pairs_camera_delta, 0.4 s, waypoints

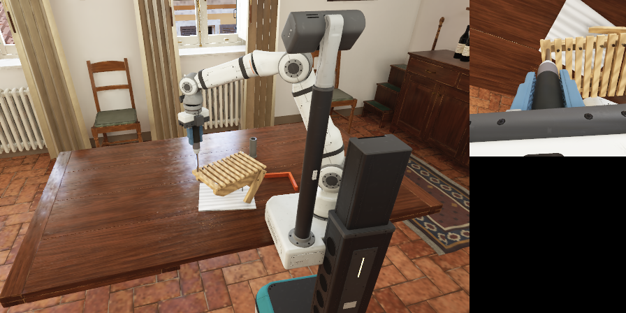R -154 -65 1224, 0 86 50, 78 -32 54, 31. Base. Camera 874, 0 -86 -50

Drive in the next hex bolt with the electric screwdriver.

position x=+0 y=+3 z=+2 rotation rx=+0.0 ry=+0.1 rz=-0.1 grip=-30 | base forward=+0 left=+0 turn_left=+0.0
